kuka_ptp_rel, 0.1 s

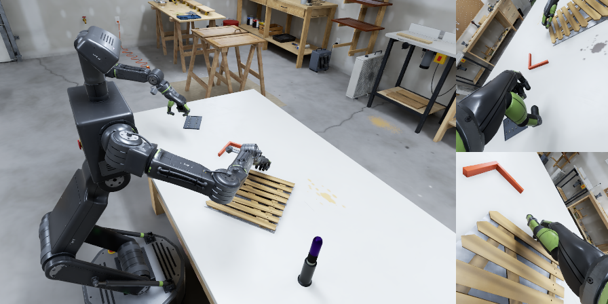R joints 67 37 -83 80 60 -44 13, 594 -145 46, 5 -6 -100, 81 58 1, 0, tips 64 96 80, 23 80 105, 5 84 111, -13 78 106, -32 68 91. L joints 55 86 -61 126 80 -50 7, 397 292 173, 0 0 -100, -82 57 0, 25, tips 17 -19 106, 17 -75 108, 6 -44 75, -10 -40 66, -21 -39 60. Torso joints 404. Base. Camera -55 -1000 942, 41 70 -59, 88 -48 4

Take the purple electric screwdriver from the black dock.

R: PTP_REL {A1 0.04, A2 0.04, A3 0.02, A4 0.04, A5 0.05, A6 -0.04, A7 -0.03}
R: GRIP(0.2)
